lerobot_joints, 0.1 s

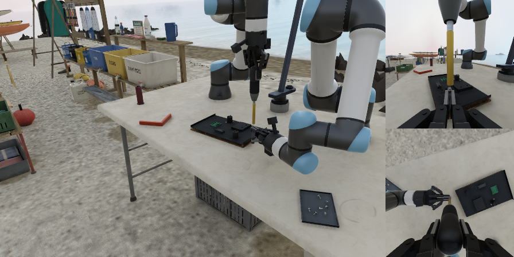R joints 47 33 49 83 90 62, 450 202 328, 0 1 -100, -26 -97 -1, 36. L joints -21 32 115 56 36 0, 456 221 96, -26 -97 0, -97 26 0, 3. Camera 1263 898 590, -54 -73 -41, -79 61 -6
{"right_j1.pos": 47.3, "right_j2.pos": 33.2, "right_j3.pos": 49.5, "right_j4.pos": 82.8, "right_j5.pos": 89.7, "right_j6.pos": 62.3, "right_grip.pos": 42, "left_j1.pos": -21.2, "left_j2.pos": 32.1, "left_j3.pos": 114.7, "left_j4.pos": 56.5, "left_j5.pos": 36.0, "left_j6.pos": -0.2, "left_grip.pos": 3}

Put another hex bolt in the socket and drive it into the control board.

{"right_j1.pos": 47.4, "right_j2.pos": 33.6, "right_j3.pos": 48.7, "right_j4.pos": 82.0, "right_j5.pos": 90.0, "right_j6.pos": 62.4, "right_grip.pos": 24, "left_j1.pos": -21.2, "left_j2.pos": 32.0, "left_j3.pos": 114.7, "left_j4.pos": 56.5, "left_j5.pos": 36.0, "left_j6.pos": -0.2, "left_grip.pos": 4}
